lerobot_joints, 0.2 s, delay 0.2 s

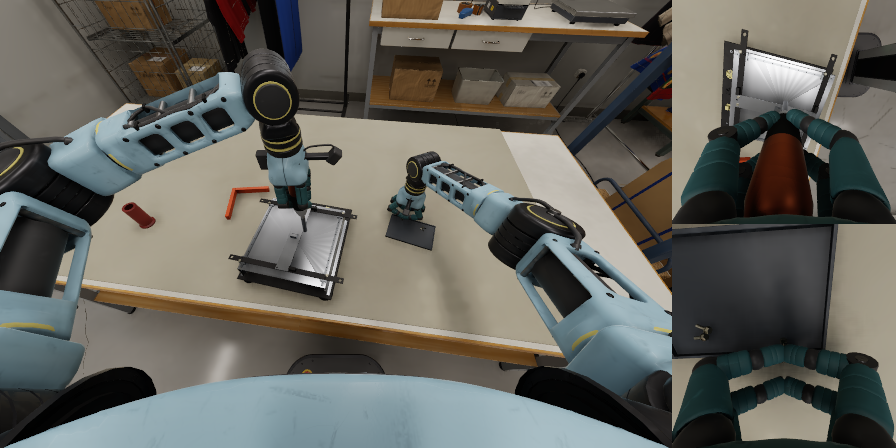R joints 64 23 -78 44 71 -74 -45, 594 -235 -1, 1 -1 -100, 40 92 0, 0, tips 19 -5 108, 19 5 108, -19 5 108, -19 -5 108. L joints 87 33 -75 107 91 -102 74, 434 78 267, 2 -2 -100, -100 -1 -2, 5, tips 21 10 128, 19 -11 129, -19 -3 129, -19 7 130. Torso joints 693. Base. Head 0 55. Camera 127 0 622, 57 0 -82, 0 -100 0
{"right_j1.pos": 64.3, "right_j2.pos": 22.6, "right_j3.pos": -78.3, "right_j4.pos": 44.5, "right_j5.pos": 71.4, "right_j6.pos": -73.6, "right_j7.pos": -44.6, "right_grip.pos": 0, "right_thumb_x.pos": 18.6, "right_thumb_y.pos": -4.6, "right_thumb_z.pos": 107.9, "right_index_x.pos": 18.6, "right_index_y.pos": 4.8, "right_index_z.pos": 107.7, "right_middle_x.pos": -18.6, "right_middle_y.pos": 5.1, "right_middle_z.pos": 108.2, "right_ring_x.pos": -18.6, "right_ring_y.pos": -4.9, "right_ring_z.pos": 108.4, "left_j1.pos": 87.1, "left_j2.pos": 32.5, "left_j3.pos": -75.0, "left_j4.pos": 106.7, "left_j5.pos": 90.7, "left_j6.pos": -101.7, "left_j7.pos": 74.0, "left_grip.pos": 5, "left_thumb_x.pos": 21.3, "left_thumb_y.pos": 10.0, "left_thumb_z.pos": 128.1, "left_index_x.pos": 18.6, "left_index_y.pos": -11.3, "left_index_z.pos": 129.5, "left_middle_x.pos": -18.6, "left_middle_y.pos": -2.5, "left_middle_z.pos": 128.9, "left_ring_x.pos": -18.6, "left_ring_y.pos": 7.3, "left_ring_z.pos": 130.2, "t1.pos": 693.4, "forward.pos": 0.0, "left.pos": 0.0, "turn_left.pos": 0.0, "pan.pos": 0.0, "tilt.pos": 55.1}

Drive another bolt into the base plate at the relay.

{"right_j1.pos": 64.6, "right_j2.pos": 23.4, "right_j3.pos": -78.2, "right_j4.pos": 46.0, "right_j5.pos": 71.4, "right_j6.pos": -74.2, "right_j7.pos": -43.9, "right_grip.pos": 0, "right_thumb_x.pos": 18.6, "right_thumb_y.pos": 2.5, "right_thumb_z.pos": 102.8, "right_index_x.pos": 18.6, "right_index_y.pos": -6.3, "right_index_z.pos": 98.6, "right_middle_x.pos": -18.6, "right_middle_y.pos": -7.0, "right_middle_z.pos": 98.2, "right_ring_x.pos": -18.6, "right_ring_y.pos": 7.2, "right_ring_z.pos": 98.3, "left_j1.pos": 87.2, "left_j2.pos": 32.4, "left_j3.pos": -74.9, "left_j4.pos": 106.6, "left_j5.pos": 90.8, "left_j6.pos": -101.9, "left_j7.pos": 74.0, "left_grip.pos": 0, "left_thumb_x.pos": 18.6, "left_thumb_y.pos": -5.1, "left_thumb_z.pos": 119.7, "left_index_x.pos": 18.6, "left_index_y.pos": 16.0, "left_index_z.pos": 112.3, "left_middle_x.pos": -18.6, "left_middle_y.pos": 23.9, "left_middle_z.pos": 109.4, "left_ring_x.pos": -18.6, "left_ring_y.pos": -23.5, "left_ring_z.pos": 109.2, "t1.pos": 693.5, "forward.pos": 0.0, "left.pos": 0.1, "turn_left.pos": 0.0, "pan.pos": -0.1, "tilt.pos": 55.1}
